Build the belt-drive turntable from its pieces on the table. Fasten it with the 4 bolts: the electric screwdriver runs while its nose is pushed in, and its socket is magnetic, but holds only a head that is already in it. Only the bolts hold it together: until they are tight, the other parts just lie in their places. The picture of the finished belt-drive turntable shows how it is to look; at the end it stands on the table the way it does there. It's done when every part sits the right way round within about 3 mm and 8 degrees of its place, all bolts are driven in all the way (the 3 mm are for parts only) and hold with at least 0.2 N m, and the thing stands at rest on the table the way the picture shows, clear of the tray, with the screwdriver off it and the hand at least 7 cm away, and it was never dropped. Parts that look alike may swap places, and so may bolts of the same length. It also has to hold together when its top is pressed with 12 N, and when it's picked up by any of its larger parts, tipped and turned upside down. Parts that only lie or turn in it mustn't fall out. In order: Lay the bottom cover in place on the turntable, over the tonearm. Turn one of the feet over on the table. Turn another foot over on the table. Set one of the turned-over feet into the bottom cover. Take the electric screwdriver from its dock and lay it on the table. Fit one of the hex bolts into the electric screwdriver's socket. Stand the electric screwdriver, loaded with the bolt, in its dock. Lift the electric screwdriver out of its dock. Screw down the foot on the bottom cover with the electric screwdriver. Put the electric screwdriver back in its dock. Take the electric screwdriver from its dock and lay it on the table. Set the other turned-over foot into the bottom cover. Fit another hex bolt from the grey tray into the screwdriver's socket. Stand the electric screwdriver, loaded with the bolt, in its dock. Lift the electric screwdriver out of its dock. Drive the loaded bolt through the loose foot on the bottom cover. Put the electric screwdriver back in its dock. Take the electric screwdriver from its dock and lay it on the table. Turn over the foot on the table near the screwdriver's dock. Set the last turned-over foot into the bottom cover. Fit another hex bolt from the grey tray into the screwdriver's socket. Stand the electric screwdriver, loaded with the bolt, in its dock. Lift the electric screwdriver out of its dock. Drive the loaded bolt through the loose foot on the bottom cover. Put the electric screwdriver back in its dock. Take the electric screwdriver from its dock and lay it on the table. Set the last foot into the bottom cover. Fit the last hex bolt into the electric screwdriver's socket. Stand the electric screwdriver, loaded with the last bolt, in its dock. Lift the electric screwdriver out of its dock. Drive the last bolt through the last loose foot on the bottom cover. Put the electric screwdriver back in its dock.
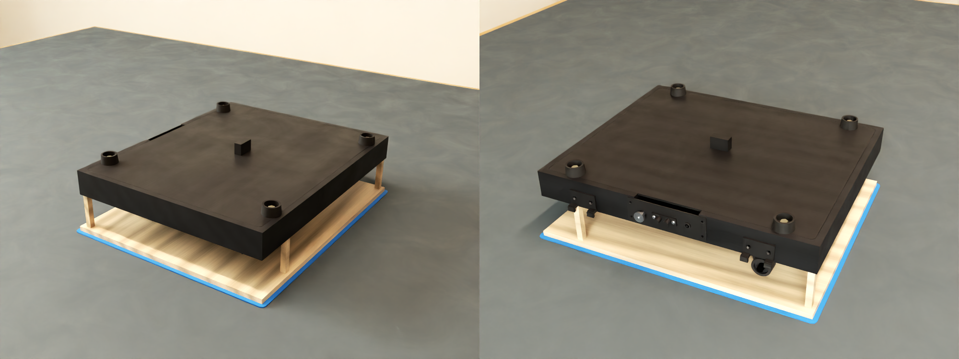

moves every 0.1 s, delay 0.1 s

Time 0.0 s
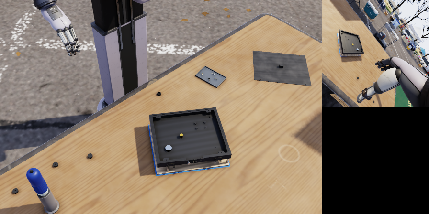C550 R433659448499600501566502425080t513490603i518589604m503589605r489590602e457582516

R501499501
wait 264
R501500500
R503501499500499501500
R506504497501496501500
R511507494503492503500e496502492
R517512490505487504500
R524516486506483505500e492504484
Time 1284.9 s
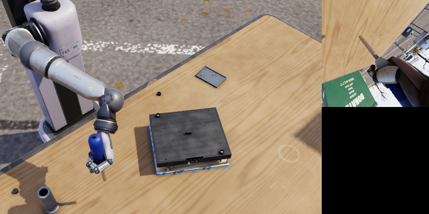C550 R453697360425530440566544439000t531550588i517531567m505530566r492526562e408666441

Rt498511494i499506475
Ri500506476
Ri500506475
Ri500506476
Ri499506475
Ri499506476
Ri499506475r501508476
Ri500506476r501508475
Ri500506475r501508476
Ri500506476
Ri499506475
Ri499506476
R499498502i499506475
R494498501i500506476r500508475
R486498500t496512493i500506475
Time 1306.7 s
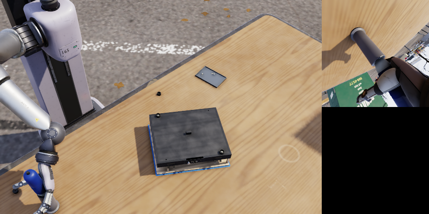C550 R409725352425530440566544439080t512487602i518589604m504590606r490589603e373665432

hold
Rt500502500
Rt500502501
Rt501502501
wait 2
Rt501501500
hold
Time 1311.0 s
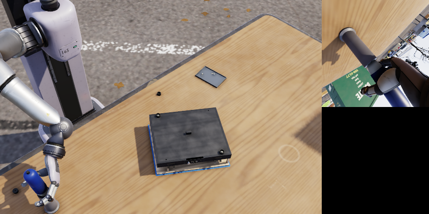C550 R413721357424522439565522427062t512503605i518577605m504577605r490577602e377663433

R512491511484504495500
R510492510486503495500
R508493509488502496500
R506494507491502497500e506503499
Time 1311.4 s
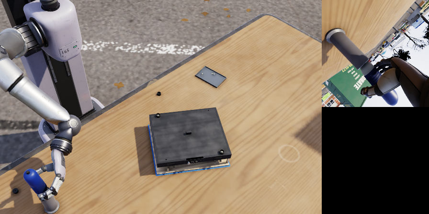C550 R416718360423517439563507423062t512502604i518577605m504577605r490577602e381663433

R505495506493502498500
R504496504
R503497503497501499500
hold
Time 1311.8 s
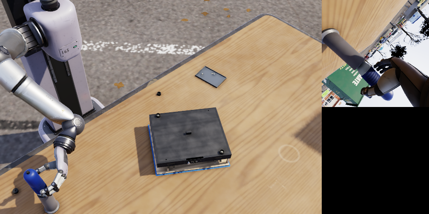C550 R418717361422515439562501421062t512502604i518577605m504577605r490577602e382664433

hold
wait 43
Rt500508500i500492500m500492500r500493500
Rt500513500i500488500m500488500r500488500
Rt500508500i500492500m500492500r500492500
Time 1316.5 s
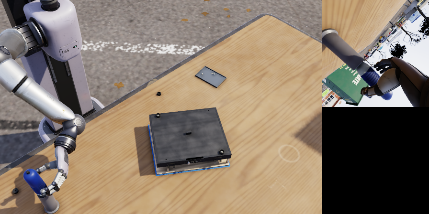C550 R418717361422514439562500421054t512506604i518572605m504572605r490574602e383664433

Rt500505500i500498500m500499500r500494500
Rt501510499i500495500m500498500r500496500
Rt501517497i500491499m500496499
Rt501516497i500490499m500494499
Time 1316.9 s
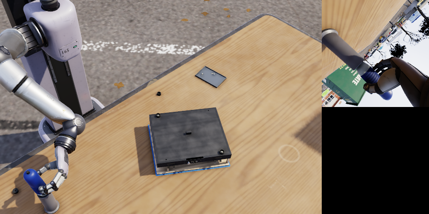C550 R418717361422514439562500421036t513517604i517565605m504566605r490565602e383664433

R500499501t500496501i500499500m500498501
Rt500500501i500498500m500501501
Rt500508499i500495499m500499500r500498500
Rt501516496i500492499m500497499r500498499
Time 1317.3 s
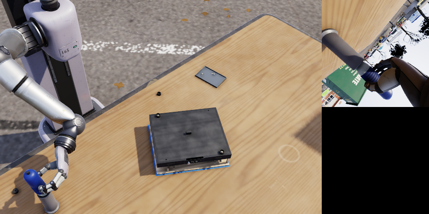C550 R418717361422514439562500421034t513517605i518563605m504565605r490564602e383664433

Rt501517496i500491499m500496499r500497499
Rt501517496i500490498m500495499
Ri499489498
Rr500498500
hold
Ri500490498
hold
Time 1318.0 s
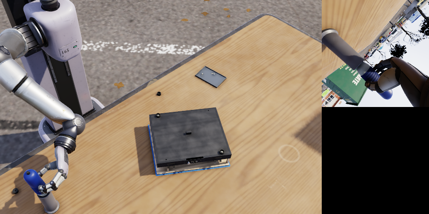C550 R418717361422514439561500421031t513519604i518563605m504563605r490564602e383664433

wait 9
R500495501
R500489501
R500479502
R501466502r500498500
R501454503t500517495
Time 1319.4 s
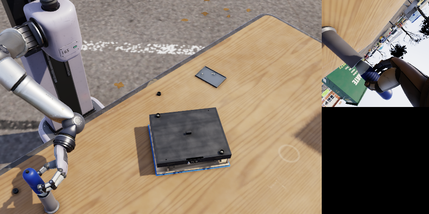C550 R418713361422515439562500421031t514519604i518563605m504563605r490563602e381662434

R501443503e485478512
R500435502r500498500
R499429502500500500500
R500437505503500497500t499516495
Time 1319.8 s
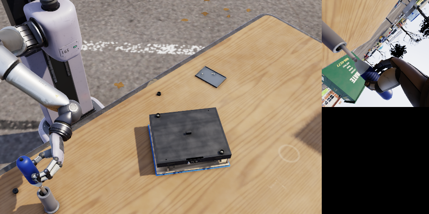C550 R418696361422515439561500421031t514520604i518563605m504563605r490563602e377655438

R503455510507500491500
R507477515511499486500e483494506
R509492516514499482500
R510500517515499481500r500497499
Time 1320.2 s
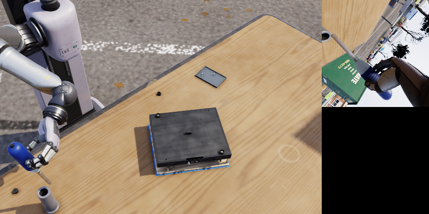C550 R419686364425529441562501421031t514520604i518563605m504563605r490563602e372651441

R510503517516500480500t498516496
R510504518516500480500
R511505518516500480500r500498500
R511505518516500480500
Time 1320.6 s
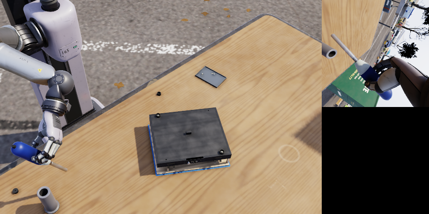C550 R422688369433553448562502422031t514519604i518563605m504563605r489562602e368652441

R511505518516499480500t498517495m500497499
R511505518516499480500e484509495
R510506518516499480500
R510508518516500480500
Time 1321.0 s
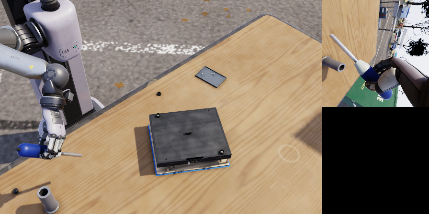C550 R426691374447574458563502423031t513519604i518563605m504563605r489563602e364654440

R510512517516500480500
R510516517516500480500
R510521517516499480500
R509527517516499480500
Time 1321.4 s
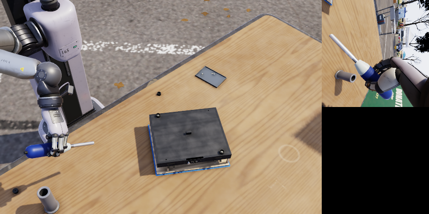C550 R429697379464589472564502423031t512520604i518563605m504563605r489563602e359657438

R509533517516499480500
R509537517517500480500
R508541516517500480500e480529491
R508543516517500480500
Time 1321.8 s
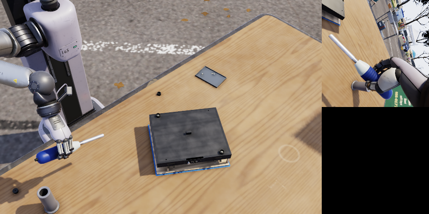C550 R432708385484598489565502424031t512520604i518563605m504564605r489563602e353664436

R508545517516500480500
R508549517515500481500
R507555515513500484500t501517496
R506557512510500488500
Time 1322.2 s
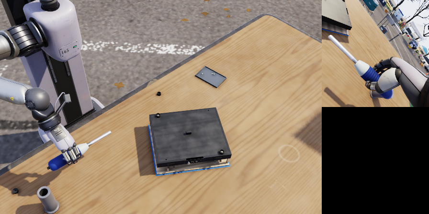C550 R435723390503600505565502424031t512520604i518563605m504564605r489564602e348673433

R504555508
R503546505503500496500
R501534502e502513495
R500522501
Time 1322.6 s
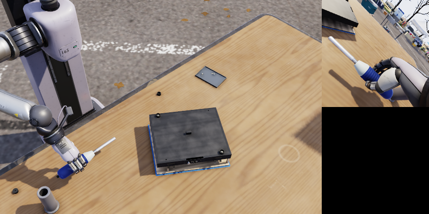C550 R436739391509599511566502424031t512520604i518563605m504564605r489563602e348678432

R499511500
hold
hold
Rt502517495
